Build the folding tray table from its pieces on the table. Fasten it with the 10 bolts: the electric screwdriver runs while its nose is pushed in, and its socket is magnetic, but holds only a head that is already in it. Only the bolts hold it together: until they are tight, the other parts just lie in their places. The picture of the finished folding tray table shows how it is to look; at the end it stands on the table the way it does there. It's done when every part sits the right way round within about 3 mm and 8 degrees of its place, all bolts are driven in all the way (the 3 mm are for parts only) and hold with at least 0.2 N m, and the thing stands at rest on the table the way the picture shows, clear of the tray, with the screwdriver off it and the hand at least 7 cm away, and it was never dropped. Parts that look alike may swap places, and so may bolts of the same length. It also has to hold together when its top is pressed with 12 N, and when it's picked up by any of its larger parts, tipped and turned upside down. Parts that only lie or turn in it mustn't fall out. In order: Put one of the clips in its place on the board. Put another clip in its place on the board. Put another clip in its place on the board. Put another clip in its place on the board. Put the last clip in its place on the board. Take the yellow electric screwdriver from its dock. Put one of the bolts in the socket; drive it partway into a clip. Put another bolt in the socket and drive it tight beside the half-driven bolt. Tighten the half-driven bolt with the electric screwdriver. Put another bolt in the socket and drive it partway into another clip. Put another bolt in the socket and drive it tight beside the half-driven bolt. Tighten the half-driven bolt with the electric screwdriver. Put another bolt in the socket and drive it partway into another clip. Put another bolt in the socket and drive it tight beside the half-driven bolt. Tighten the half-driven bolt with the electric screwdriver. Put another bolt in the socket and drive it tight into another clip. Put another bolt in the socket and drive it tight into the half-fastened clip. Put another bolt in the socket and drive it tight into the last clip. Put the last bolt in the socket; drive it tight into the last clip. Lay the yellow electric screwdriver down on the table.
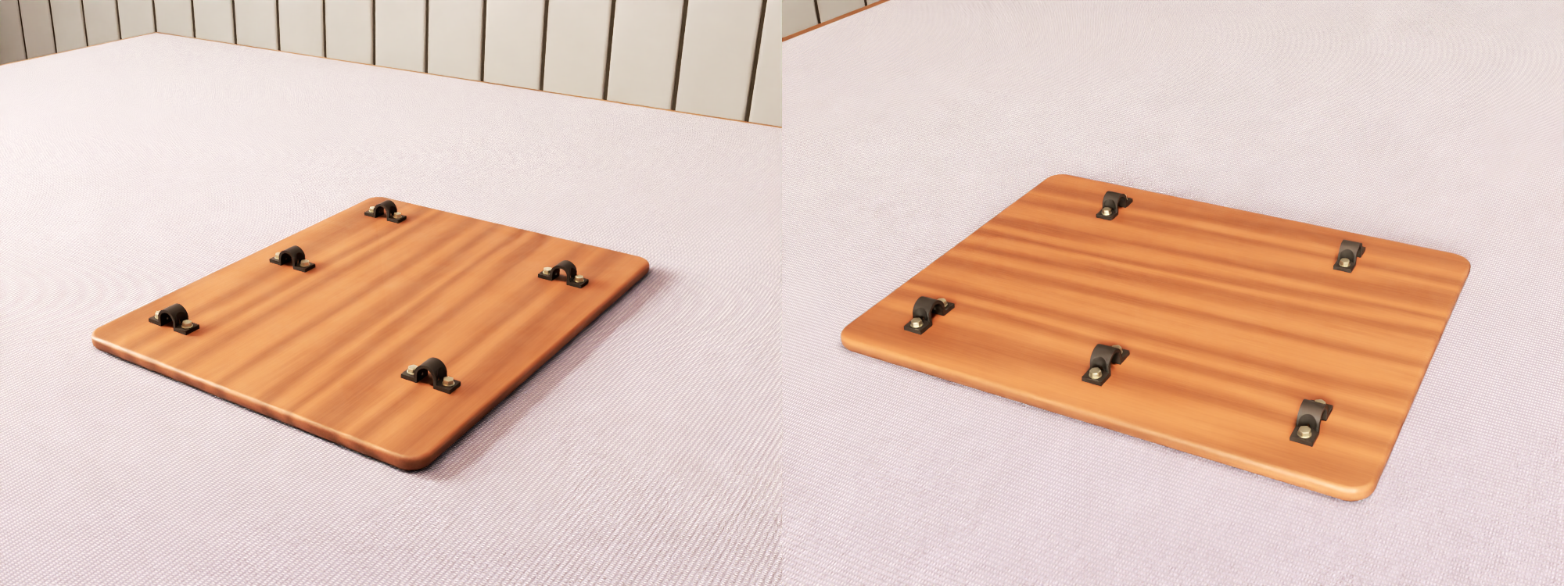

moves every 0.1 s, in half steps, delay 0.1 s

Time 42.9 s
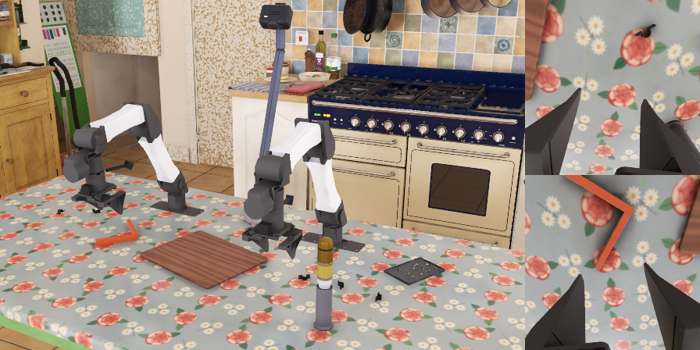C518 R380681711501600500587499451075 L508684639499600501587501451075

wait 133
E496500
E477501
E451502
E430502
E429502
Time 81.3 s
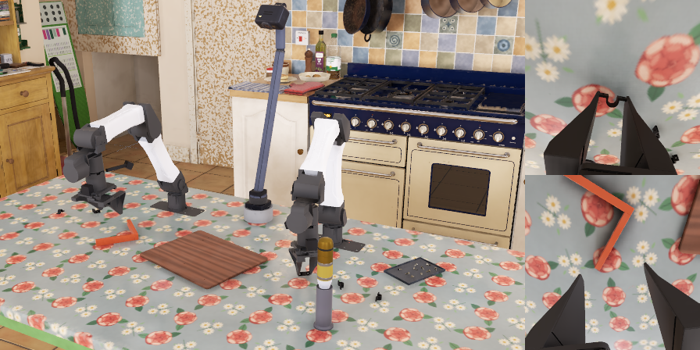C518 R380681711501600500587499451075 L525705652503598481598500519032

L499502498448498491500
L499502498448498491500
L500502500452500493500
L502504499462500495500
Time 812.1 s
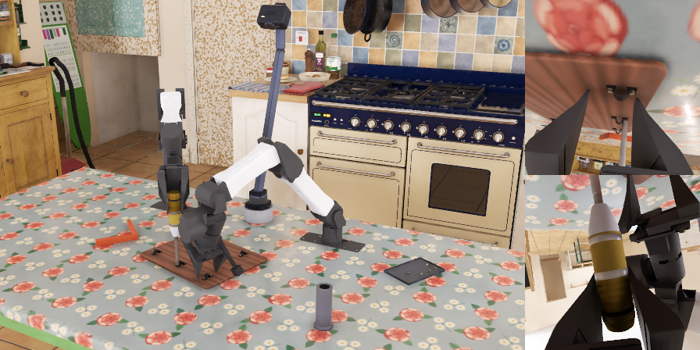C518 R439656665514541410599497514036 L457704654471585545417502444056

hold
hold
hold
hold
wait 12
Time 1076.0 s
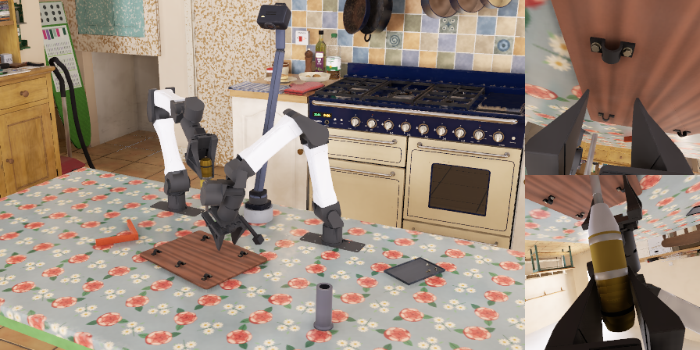C518 R459648715540543419590497544036 L468701695469585542423504436056

R516412468479498482500 L520446461496478497490
R524398445474500478500 L542466440498462492500
R526382423467502475500 L562486423499450487490
R523374407462504473500 L575498417501444486500
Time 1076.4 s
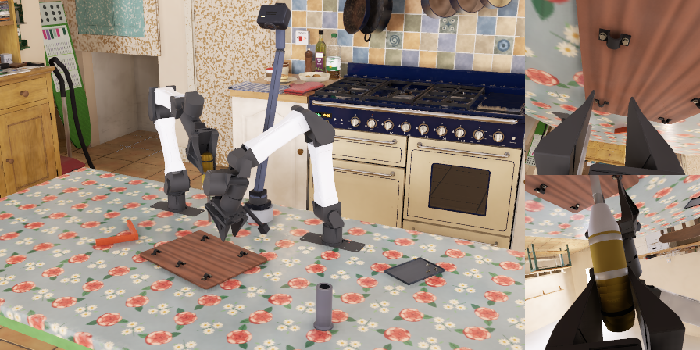C518 R460643711542541419590495544036 L472693689465586537432505427043

R518374402462504473500 L583504419503440485490
R517376403463504475500 L588506425505438484500
R517380408464502477500 L593506429505436484491
R513392421463502479500 L595506437504436486500
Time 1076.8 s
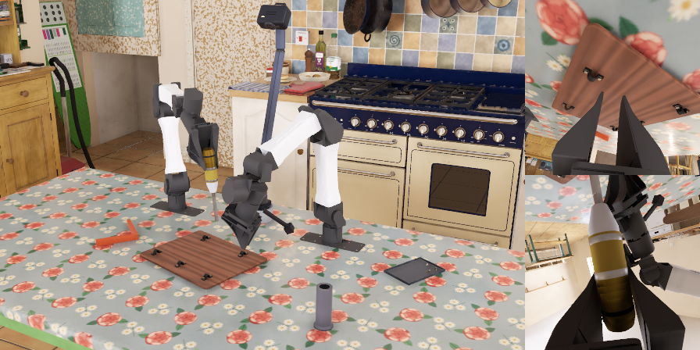C518 R463634695543531415590491542036 L485694672461589524466510406023

R509408438467502482500 L600504441504434486500
R506430462 L602502445506432485500
R505440476475500489500 L606500447507430487500
R506438485 L612498458508426486500
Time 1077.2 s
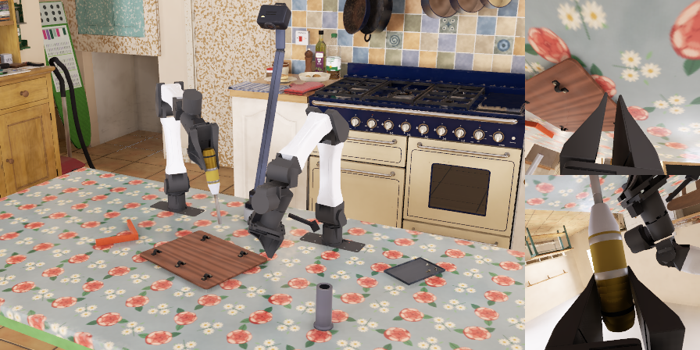C518 R464631685542525413591490541036 L503695659462592509511515402014

L618498465508422486503
L620498476511422487500
L620498485512422489496
L615498488510422490500
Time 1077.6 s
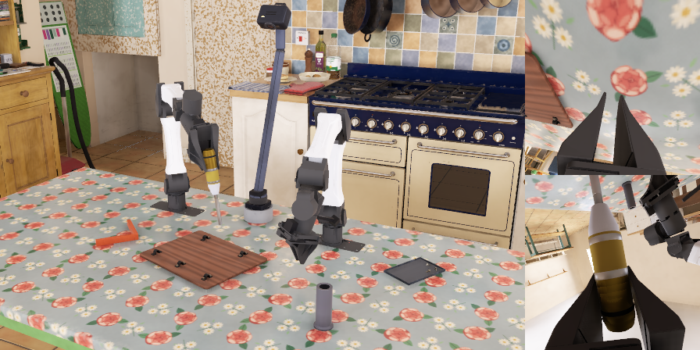C518 R464631685542525413591490541036 L525695650468594495559516421017

L613500489510422490500
L613502493511422491500
L611502497511422491500
L613502501514422492500
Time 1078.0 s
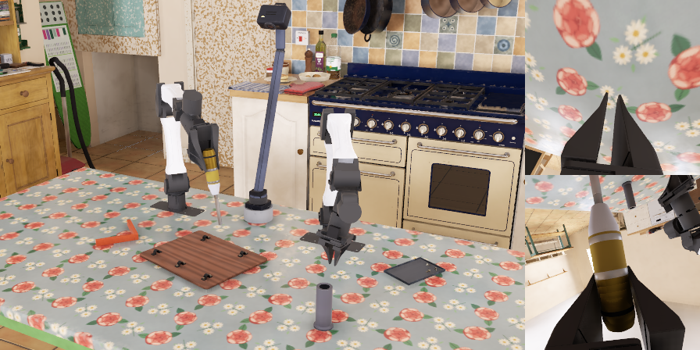C518 R464631685542525413591490541036 L547695646478597486591515462012

L612502508512422493500
L612502515512422493500
L611502522510422494500
L612500524510424494500
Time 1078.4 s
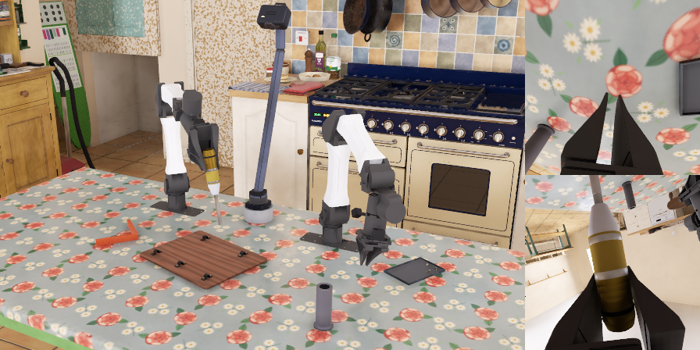C518 R464631685542525413591490541036 L569696647490598484598512515012

L611498529511426496500
L610496537511428496500
L609498546510428497500
L607500555510430497500
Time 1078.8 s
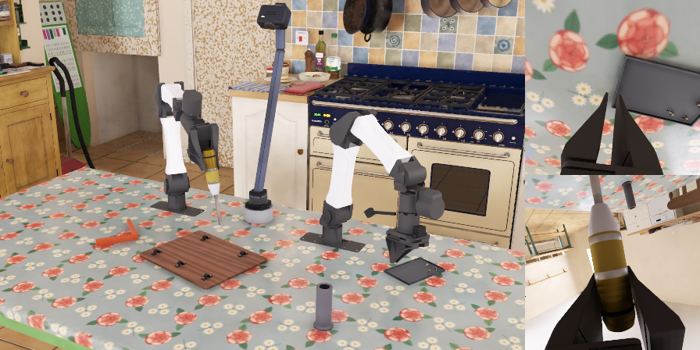C518 R464631685542525413591490541036 L590695652501599487579507561012

L602506559510430497500
L599508561510434497500
L585514560508442498500
L556530546506460499500
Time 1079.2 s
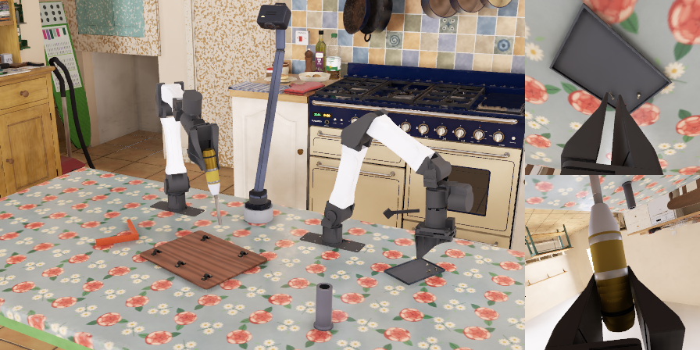C518 R464631685542525413591490541036 L610696663508599493544502590012

L526544529507478501500
L512544516
L501536511
L500524509503496501500
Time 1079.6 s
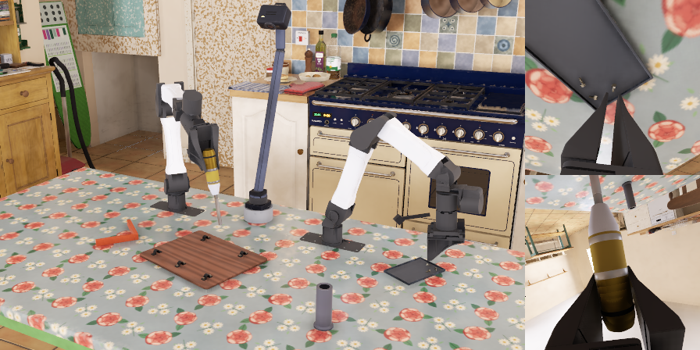C518 R464631685542525413591490541036 L617701668509600498528500596012

hold
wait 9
L503512505
L505508502502494499500
L507504501501492497500
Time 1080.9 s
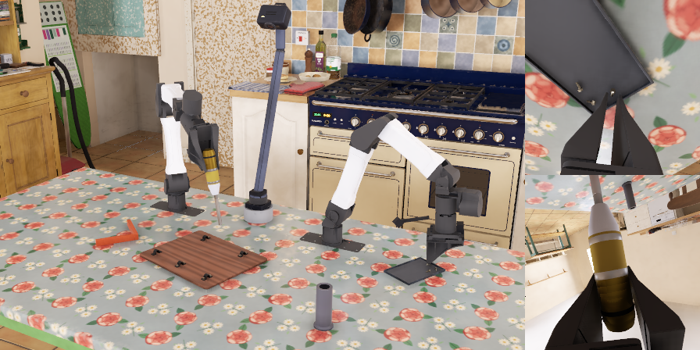C518 R464631685542525413591490541036 L617703669509600498528500596012

L511502499500492496500
hold
L505512502503496501500
L500520504505498504500
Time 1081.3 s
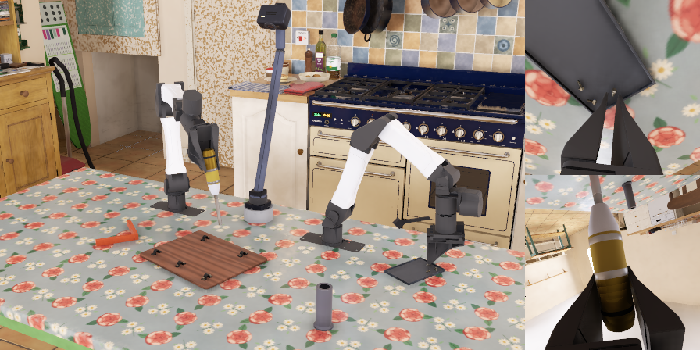C518 R464631685542525413591490541036 L618703668510600497525500597012

L501522506505498504500
L502516503504498503500
L500516504504498503500
L500516504504498503500
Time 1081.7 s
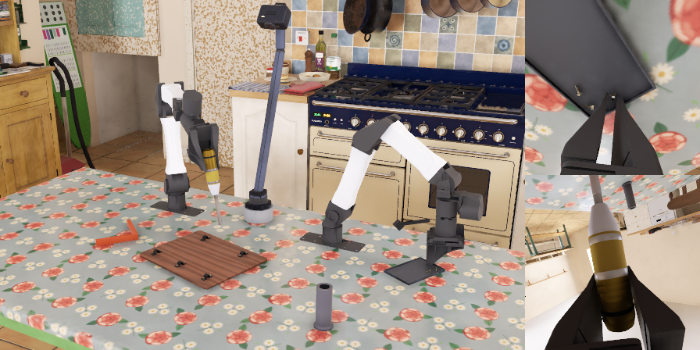C518 R464631685542525413591490541036 L617705668507600499525500597012

L502514503
L502514503504498503500
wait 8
L502514503504498503497
hold
hold
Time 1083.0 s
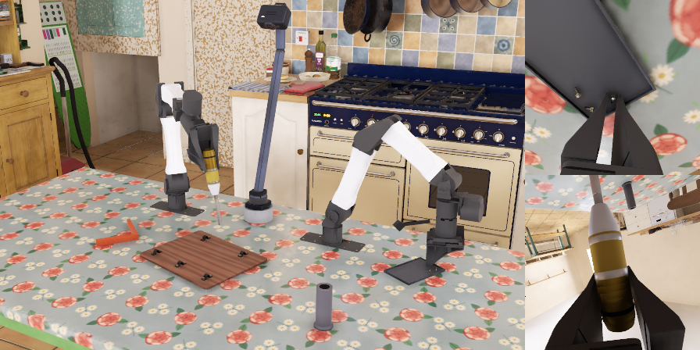C518 R464631685542525413591490541036 L617705669506600499524499597012

L500514500501500502497
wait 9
L502506499
L503488498499502498500
L501478497498510497500
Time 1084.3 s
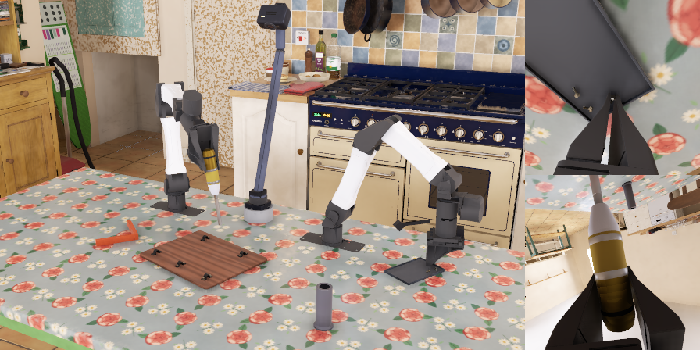C518 R464631685542525413591490541036 L617705669506600500525499597006

L493476492496526497500
L487478489496540498500
L487488485495544496500
L488502486496538497500
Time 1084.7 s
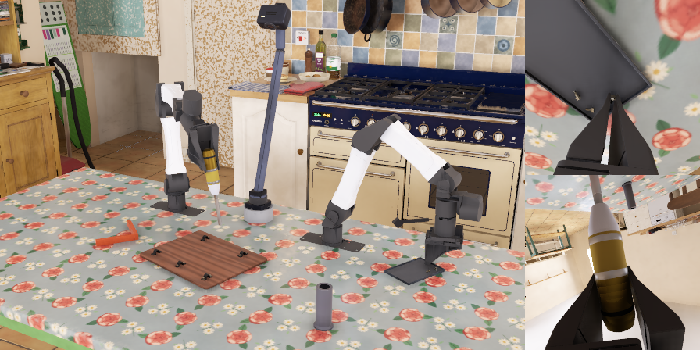C518 R464631685542525413591490541036 L615704668506600499538499592006

L488516495501522502500
L490518499502510503500
L492518498
L495520498
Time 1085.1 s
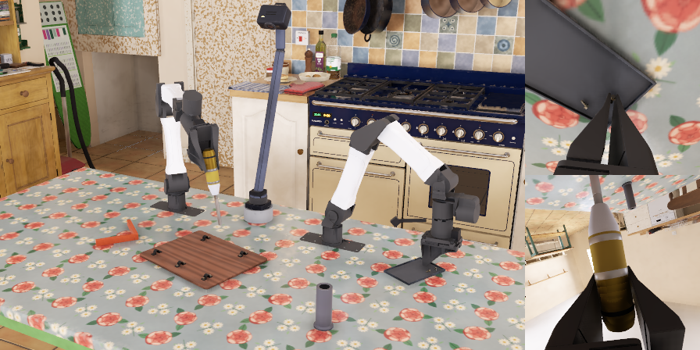C518 R464631685542525413591490541036 L614705667506600498553498585006

hold
L495514498500502504500
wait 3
L499506498500502500500
L505494497498500497508
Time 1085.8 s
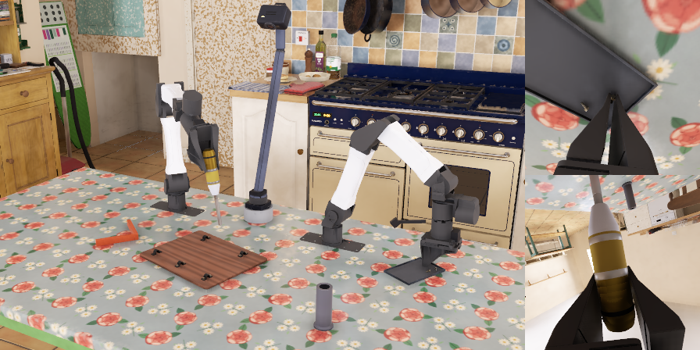C518 R464631685542525413591490541036 L614705667506600498553498585006

L505492497
L505492497
hold
hold
hold
L505492497498500497500
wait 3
L507486496
L507480496
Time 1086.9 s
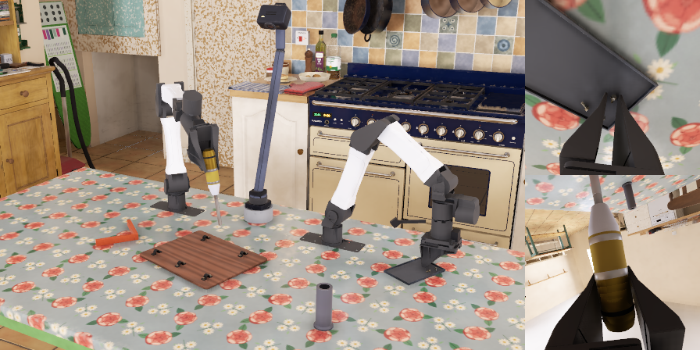C518 R464631685542525413591490541036 L614705667506600498553498585014

L507476496
L505476497497500495503
L508478498495498491500
L510482497493496488497
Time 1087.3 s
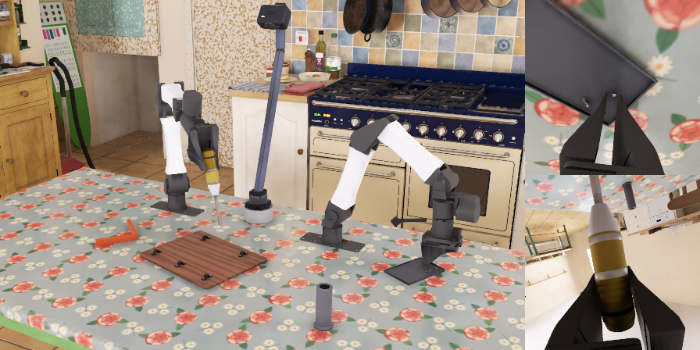C518 R464631685542525413591490541036 L615703667508600497553498585017

L510490494492496486497
L512498498492496486497
L508500498496498489500
hold
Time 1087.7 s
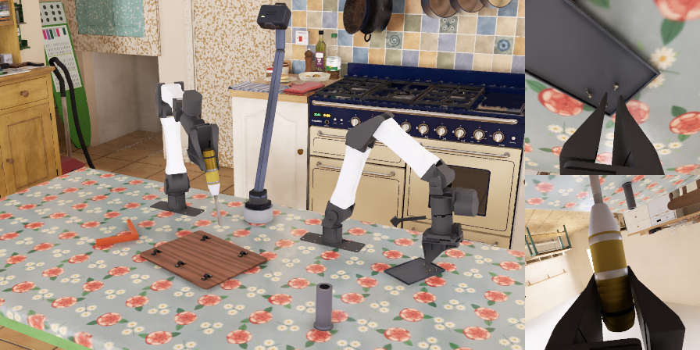C518 R464631685542525413591490541036 L616702666514599493551499586014

hold
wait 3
L505494502499498494503
hold
hold
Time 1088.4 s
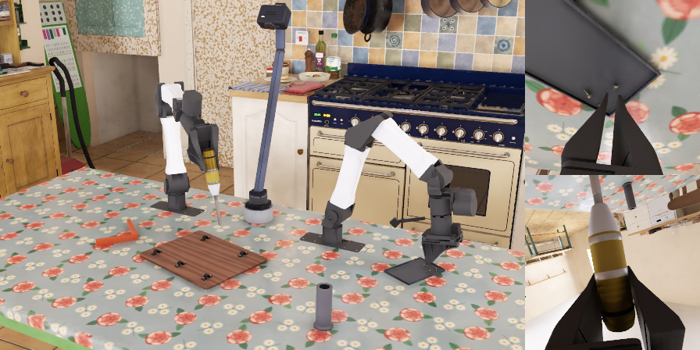C518 R464631685542525413591490541036 L616703666515599493551498586015

L504496500500498496497
hold
hold
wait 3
L504494500500498496503
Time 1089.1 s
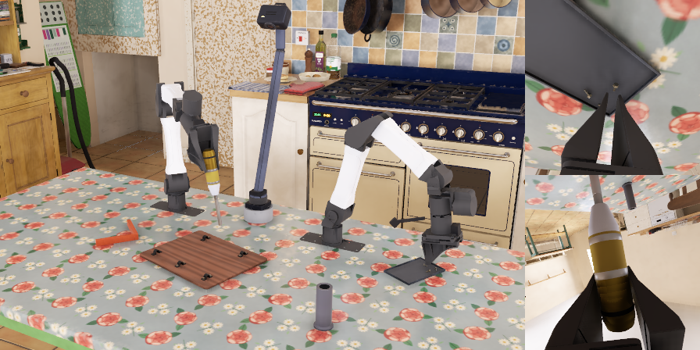C518 R464631685542525413591490541036 L616703666515599493551498586012

hold
L505494502500498496497
L507496501500500496500
L507496496500502496500
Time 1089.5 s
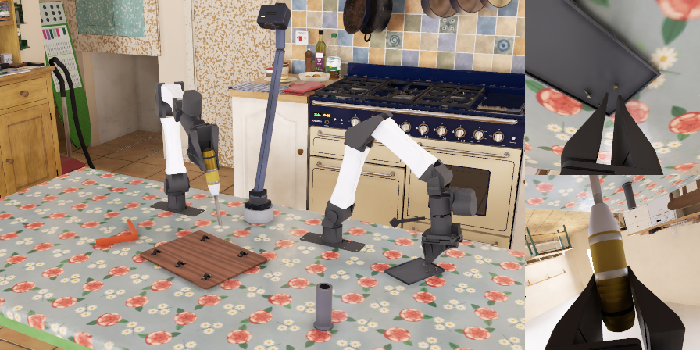C518 R464631685542525413591490541036 L616703666515599493551499586012

L509498495499506494500
L511498496499506494500
L508504498501506497500
L499514503504502503503
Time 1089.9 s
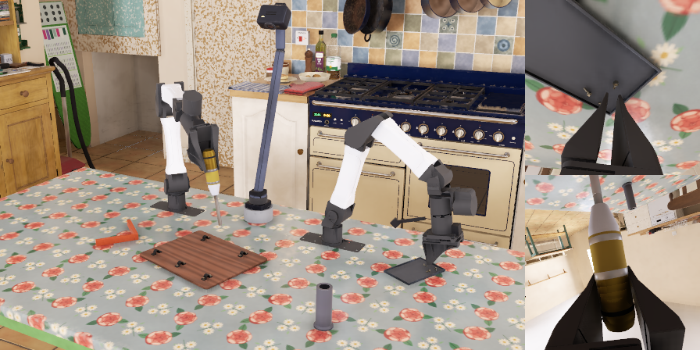C518 R464631685542525413591490541036 L617703665516598492553498585012

L497520504506502506500
L497522502506502506497
L498518501505502504500
L499512503
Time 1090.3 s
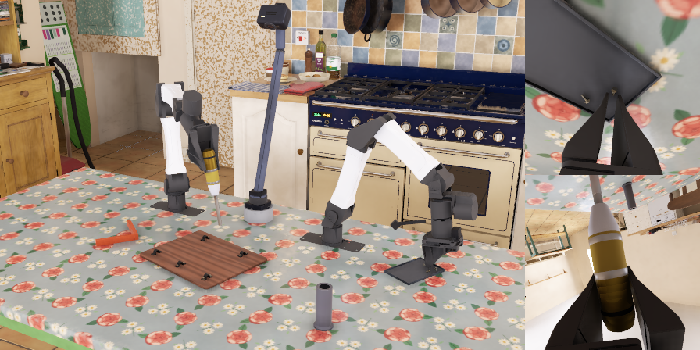C518 R464631685542525413591490541036 L616705666513599494554498584012

L498512501502502503500
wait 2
L498512501504502503503
L498512501504502503503
L499512503504502503497
hold
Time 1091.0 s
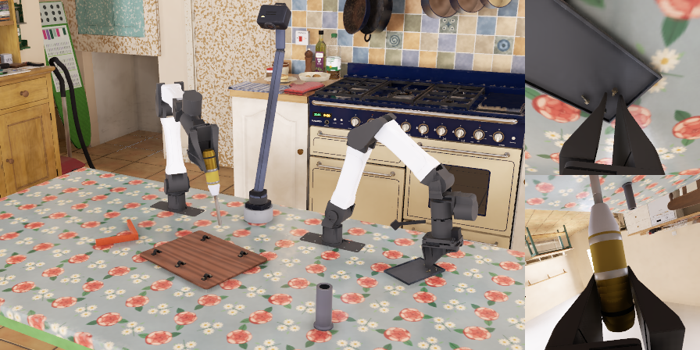C518 R464631685542525413591490541036 L616705666513599494554498584015

L498512501
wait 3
L498512501502500503503
hold
L498512501504502503497
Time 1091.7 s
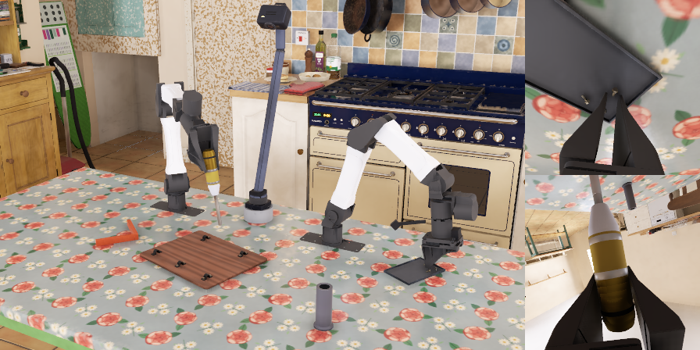C518 R464631685542525413591490541036 L616705666513599493553498585014

hold
hold
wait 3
L498512501502502503489
hold
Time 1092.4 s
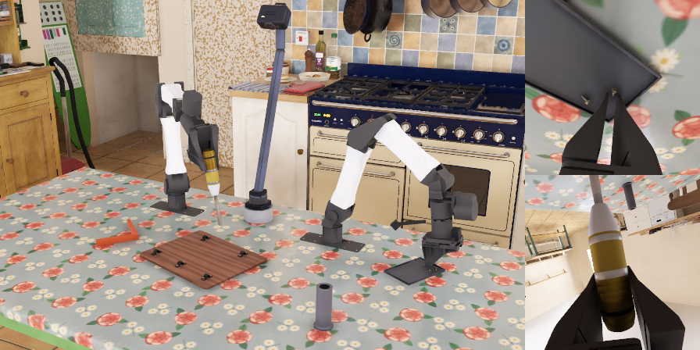C518 R464632685542525413591490541036 L616705666513599494554498584011

hold
hold
L498512501502500503500
hold
hold
hold
L497512499
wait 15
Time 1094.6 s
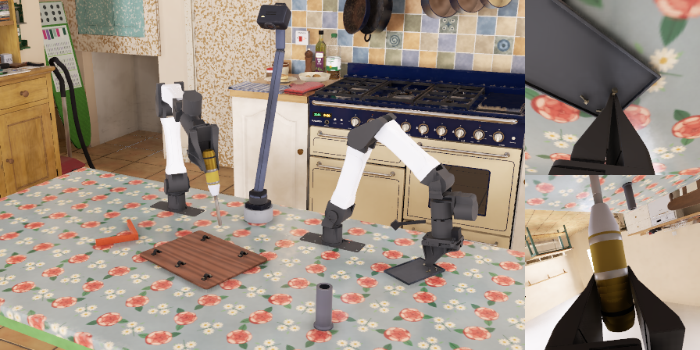C518 R464632685542525413591490541036 L617705666513599494554498584001

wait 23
L500498500501500502500
L503474498499500498500
L500450491497502499500
L495430482493500499500
L479428466489500501500
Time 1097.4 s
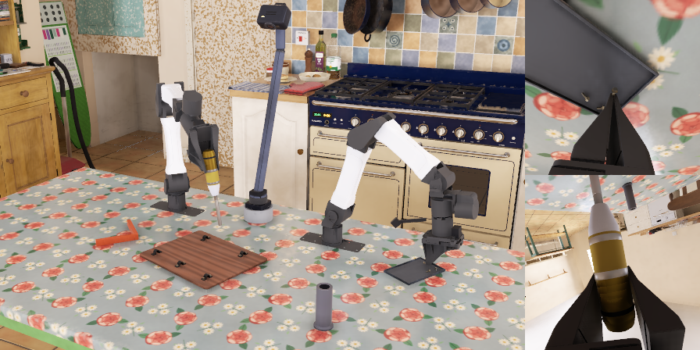C518 R464632685542525413591490541036 L616703666512599495554498584001

L454444443487504505500
L428468426486506512500
L409486420488506520500
L396496426490506524500
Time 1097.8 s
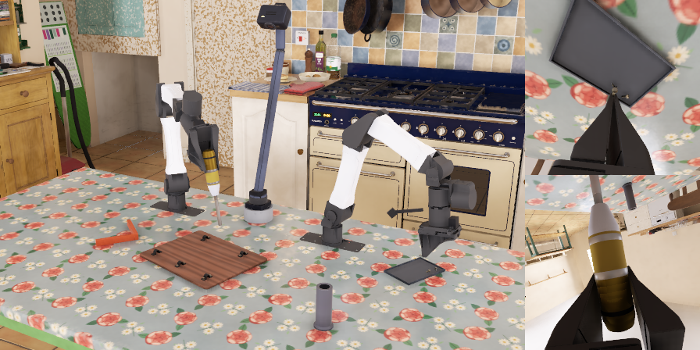C518 R464632685542525413591490541036 L609694657508599489556505583001

L388504432492506527500
L385508443498506529500
L378510454501506530500
L373510459503506530500
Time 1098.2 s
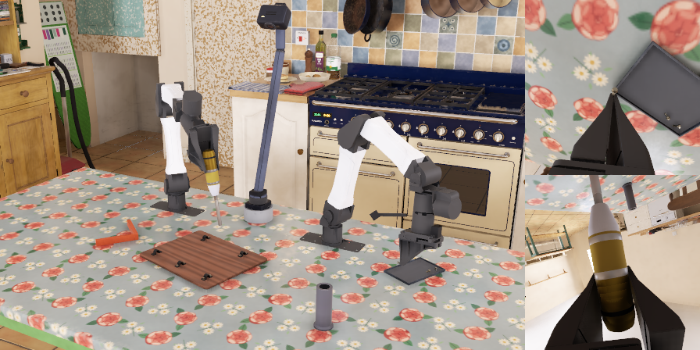C518 R464632685542525413591490541036 L589694643492598482557519580001

L373510462503506530500
L371508467504506528500
L370506477506506527500
L372506485509506527500
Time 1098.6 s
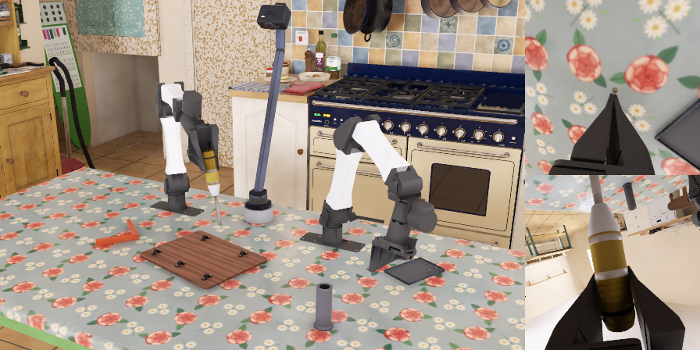C518 R464632685542525413591490541036 L565694634475595483557529577001

L374506493510506526500
L376506504512506525500
L375504511515508526500
L377504519518508524500
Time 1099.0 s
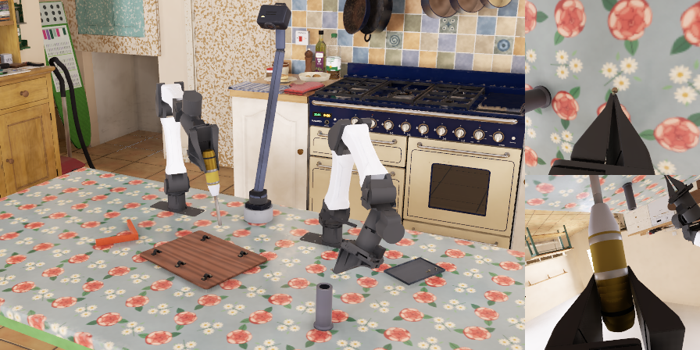C518 R464632685542525413591490541036 L541694632459590489555534576001

L382506527520508523500
L384506538522508522500
L385506544523508521500
L386502550524508518500
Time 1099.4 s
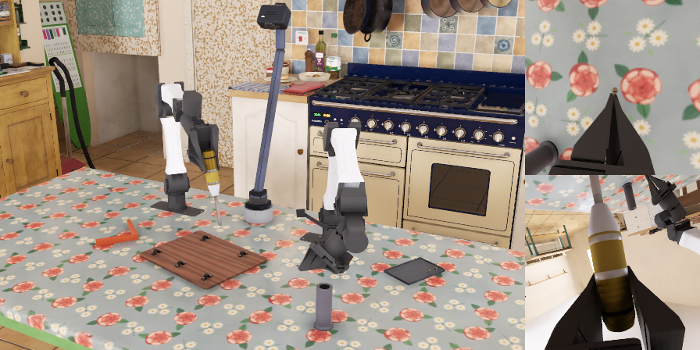C518 R464632685542525413591490541036 L518694637445584502554534577001

L395500555528508517500
L403496560528508514500
L407496564530510513500
L411494573532510512500
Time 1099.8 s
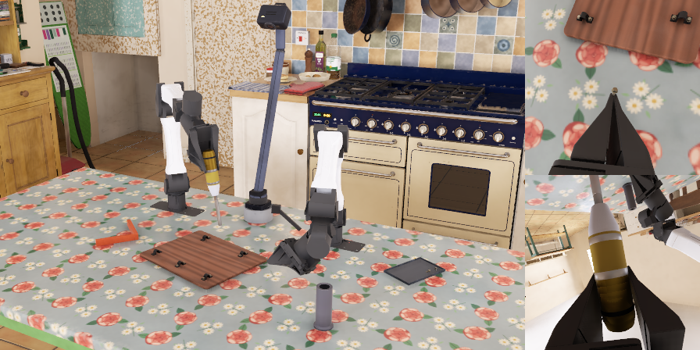C518 R464632685542525413591490541036 L498692647437575518555527579001

L414494580533510509500
L422490585533512506500
L428488584533512506500
L437488584534512504500
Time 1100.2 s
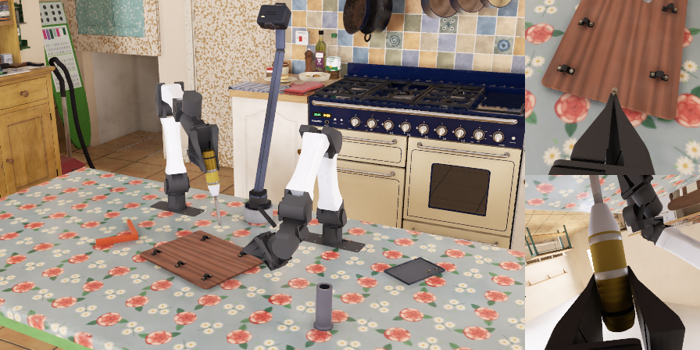C518 R464632685542525413591490541036 L481690662435566537560515578001

L448490582532510500500
L459488569525508500500
L474484547513506502500
L482480526
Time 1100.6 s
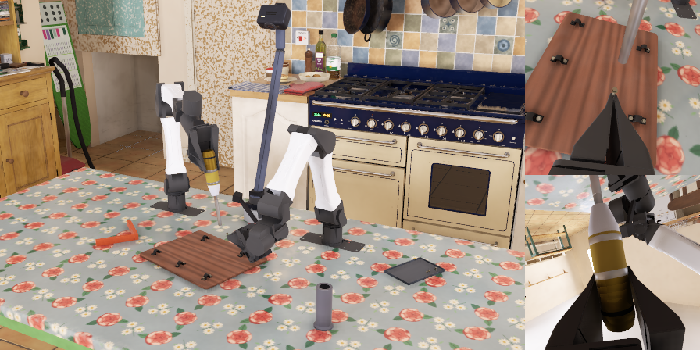C518 R464632685542525413591490541036 L470687677437556554565501576001

L486480515
L488484511
L490486510
hold
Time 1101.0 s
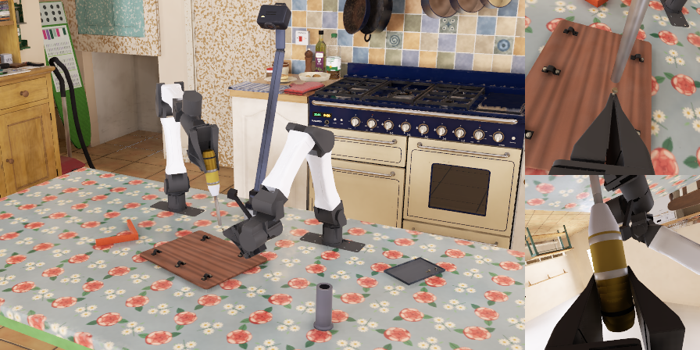C518 R464632685542525413591490541036 L468685680438555555566500575001

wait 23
L497496502501500502500
L498504501504498500500
L497510499507498496500
L498516501508498493500
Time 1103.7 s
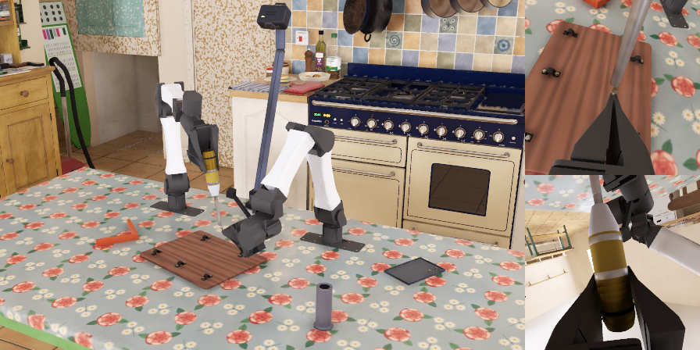C518 R464632685542525413591490541036 L467685680438555555566499575001

L496510500510498497500
L495494503508500502500
L493486504508500507500
L493486499507498508500
